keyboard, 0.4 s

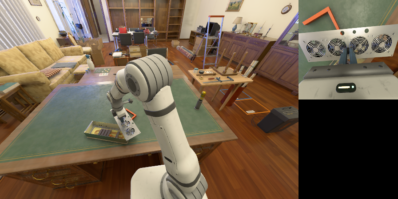R -197 581 438, -1 100 0, 56 0 -83, 8. Base. Camera 709, 0 66 75, 100 0 0

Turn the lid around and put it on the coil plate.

> a66 f1 s43 q27 x7
